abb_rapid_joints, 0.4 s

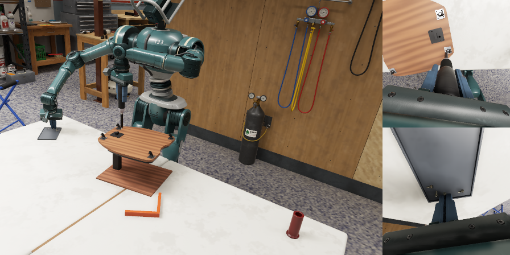R joints 53 50 -87 67 -112 77 -23, 416 -438 18, -25 -26 -93, 72 -69 0, 2. L joints 93 32 -86 105 -86 95 57, 430 96 335, 1 1 -100, -27 -96 -1, 35. Torso joints 488. Base. Camera 1405 1003 808, -80 -44 -41, -52 85 10
T_ROB_R: MoveAbsJ [53.4,49.6,-86.9,66.6,-112.4,77.3,-22.6], vmax, fine, tool0;
T_ROB_R: g_MoveTo 2.2;
T_ROB_L: MoveAbsJ [93.1,31.7,-86.4,104.6,-86.3,94.6,57.5], vmax, fine, tool0;
T_ROB_L: g_MoveTo 34.6;
Set_torso [487.7];
Set_base [0.0,0.0,0.0];

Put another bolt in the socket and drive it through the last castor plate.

T_ROB_R: MoveAbsJ [53.3,49.5,-86.9,66.3,-112.3,77.3,-22.8], vmax, fine, tool0;
T_ROB_R: g_MoveTo 0.0;
T_ROB_L: MoveAbsJ [92.5,31.7,-86.7,104.4,-86.5,94.1,57.1], vmax, fine, tool0;
T_ROB_L: g_MoveTo 20.4;
Set_base [0.0,0.1,0.0];
